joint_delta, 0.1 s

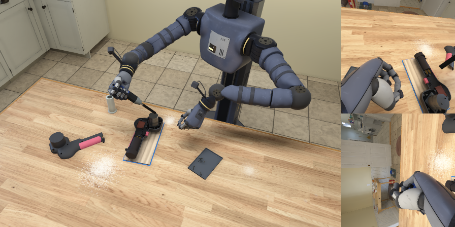R joints 68 14 -47 73 46 -38 138, 763 34 358, 41 89 21, 76 -20 -62, 0, tips 35 65 102, 20 39 67, 5 37 69, -9 31 65, -21 29 65. L joints 86 60 -94 119 51 -53 123, 561 160 155, 20 -67 -72, -83 -50 23, 0, tips 17 -42 106, 20 -50 108, 7 -45 65, -10 -42 57, -21 -42 52. Torso joints 611. Base. Camera 1151 725 1016, -49 -52 -70, -73 69 0

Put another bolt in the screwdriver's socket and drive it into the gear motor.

R534476519405629494442500t499504497i500506485m500507482r499512491l499510484 L501479518516501450580500t502491495i502509493m500500500r500500500l500500499 T499 B500500500
